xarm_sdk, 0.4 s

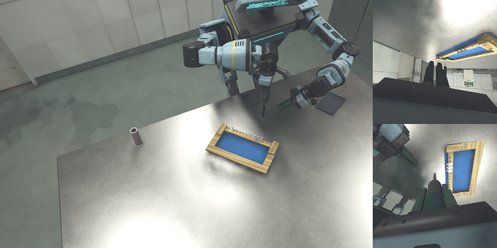R 488 -188 257, 1 1 -100, 73 -69 0, 36. L 483 -92 119, -30 -74 -61, 88 -46 13, 8. Base. Camera 1320 -745 1197, -65 14 -75, 33 93 -12
right.set_servo_cartesian([488.0, -188.5, 257.0, 179.9, -0.7, 46.6])
right.set_gripper_position(279)
left.set_servo_cartesian([483.3, -92.2, 118.7, 167.7, 51.7, 52.3])
left.set_gripper_position(58)
base.move(0.0, 0.0, 0.0)

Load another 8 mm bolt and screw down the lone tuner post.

right.set_servo_cartesian([522.3, -252.1, 210.8, 179.8, -0.8, 46.6])
right.set_gripper_position(0)
left.set_servo_cartesian([477.2, -29.0, 109.3, 144.1, 30.9, 8.8])
left.set_gripper_position(68)
base.move(-0.1, -0.2, 0.0)
